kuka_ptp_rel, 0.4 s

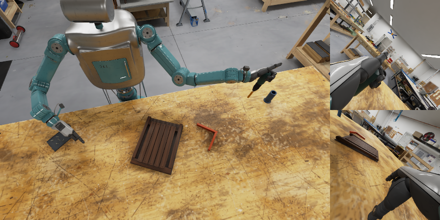R joints 26 47 -18 110 68 -60 -14, 501 -229 87, 8 21 -97, 74 65 20, 70, tips 15 -12 123, 15 102 125, 7 44 74. L joints 54 29 53 68 -48 -26 113, 474 845 325, 77 63 0, 63 -77 0, 0, tips 66 -95 80, 21 -33 73, 4 -31 70. Torso joints 254. Base. Camera 965 225 961, -54 6 -84, 14 99 -3

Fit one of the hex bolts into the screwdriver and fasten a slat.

R: PTP_REL {A1 -0.10, A2 0.07, A3 0.12, A4 -0.24, A5 0.32, A6 0.13, A7 -0.34}
R: GRIP(70.1)
L: PTP_REL {A1 -0.07, A2 -0.21, A3 -0.14, A4 0.49, A5 0.09, A6 -0.25, A7 -0.17}
SET_base({forward -0.3, left 2.2, turn_left 0.03})
